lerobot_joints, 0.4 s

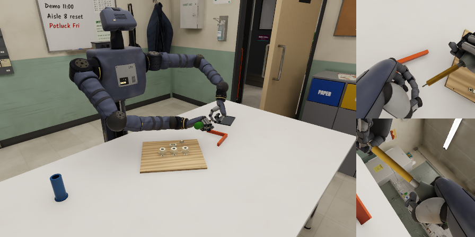R joints 55 -1 -98 76 -48 -57 89, 580 202 102, 83 22 -51, 34 51 79, 0, tips 36 63 103, 19 34 72, 5 33 72, -9 28 69, -21 28 68. L joints 77 75 -99 95 114 -46 30, 478 321 90, -33 -65 -68, -88 -5 48, 0, tips 18 -41 105, 19 -53 107, 7 -44 67, -10 -41 60, -22 -41 54. Torso joints 663. Camera 1186 -616 624, -66 63 -41, 69 73 0
{"right_j1.pos": 55.1, "right_j2.pos": -0.6, "right_j3.pos": -98.4, "right_j4.pos": 76.3, "right_j5.pos": -47.5, "right_j6.pos": -56.9, "right_j7.pos": 89.2, "right_grip.pos": 0, "right_thumb_x.pos": 35.8, "right_thumb_y.pos": 62.8, "right_thumb_z.pos": 102.7, "right_index_x.pos": 19.5, "right_index_y.pos": 34.4, "right_index_z.pos": 72.4, "right_middle_x.pos": 5.3, "right_middle_y.pos": 33.0, "right_middle_z.pos": 72.3, "right_ring_x.pos": -8.6, "right_ring_y.pos": 28.4, "right_ring_z.pos": 69.2, "right_little_x.pos": -20.9, "right_little_y.pos": 27.6, "right_little_z.pos": 67.8, "left_j1.pos": 76.9, "left_j2.pos": 75.4, "left_j3.pos": -98.6, "left_j4.pos": 95.3, "left_j5.pos": 114.1, "left_j6.pos": -46.2, "left_j7.pos": 29.8, "left_grip.pos": 0, "left_thumb_x.pos": 17.8, "left_thumb_y.pos": -41.0, "left_thumb_z.pos": 105.5, "left_index_x.pos": 19.1, "left_index_y.pos": -52.6, "left_index_z.pos": 107.2, "left_middle_x.pos": 6.8, "left_middle_y.pos": -43.7, "left_middle_z.pos": 66.9, "left_ring_x.pos": -9.7, "left_ring_y.pos": -41.1, "left_ring_z.pos": 59.6, "left_little_x.pos": -21.6, "left_little_y.pos": -40.7, "left_little_z.pos": 53.9, "t1.pos": 663.0}

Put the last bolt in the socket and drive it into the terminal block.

{"right_j1.pos": 59.9, "right_j2.pos": 6.6, "right_j3.pos": -100.4, "right_j4.pos": 88.6, "right_j5.pos": -39.7, "right_j6.pos": -60.2, "right_j7.pos": 73.8, "right_grip.pos": 0, "right_thumb_x.pos": 33.9, "right_thumb_y.pos": 65.5, "right_thumb_z.pos": 101.3, "right_index_x.pos": 21.2, "right_index_y.pos": 44.4, "right_index_z.pos": 57.3, "right_middle_x.pos": 5.2, "right_middle_y.pos": 42.0, "right_middle_z.pos": 56.3, "right_ring_x.pos": -9.9, "right_ring_y.pos": 40.4, "right_ring_z.pos": 50.2, "right_little_x.pos": -21.7, "right_little_y.pos": 38.8, "right_little_z.pos": 47.1, "left_j1.pos": 76.8, "left_j2.pos": 75.7, "left_j3.pos": -99.1, "left_j4.pos": 97.0, "left_j5.pos": 111.9, "left_j6.pos": -44.5, "left_j7.pos": 30.7, "left_grip.pos": 0, "left_thumb_x.pos": 17.8, "left_thumb_y.pos": -36.0, "left_thumb_z.pos": 106.5, "left_index_x.pos": 19.1, "left_index_y.pos": -57.6, "left_index_z.pos": 108.2, "left_middle_x.pos": 6.8, "left_middle_y.pos": -41.7, "left_middle_z.pos": 70.9, "left_ring_x.pos": -9.7, "left_ring_y.pos": -41.1, "left_ring_z.pos": 61.6, "left_little_x.pos": -20.5, "left_little_y.pos": -38.7, "left_little_z.pos": 56.9, "t1.pos": 663.2}
